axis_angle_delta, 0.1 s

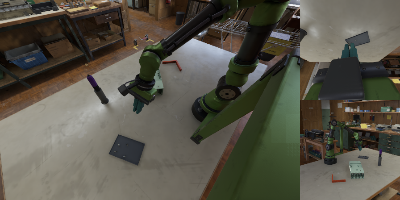R 224 332 161, 1 36 -93, -98 -17 -8, 6. Camera 31 449 536, 41 -41 -81, -71 -71 0

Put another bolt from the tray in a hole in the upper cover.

position: 2.3 -3.7 1.8; rotation: 0.96 0.10 -0.27 7.4; gripper: 0.0
